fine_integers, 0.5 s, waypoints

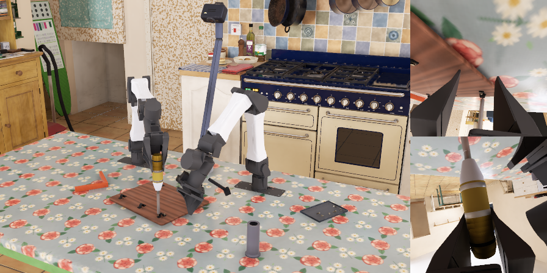R 467 93 954, 65 58 -49, -68 74 -2, 36. L 378 170 783, 27 -44 -86, 83 55 -2, 55. Camera 1764 1012 1600, -83 -47 -32, -49 87 -1
46670,9324,95433,-7755,19656,4334,3618,37817,16987,78296,12450,23383,-3736,5548

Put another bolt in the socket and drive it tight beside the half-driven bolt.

46722,9391,95272,-7760,19676,4330,2618,37818,16976,78303,12453,23378,-3738,5548
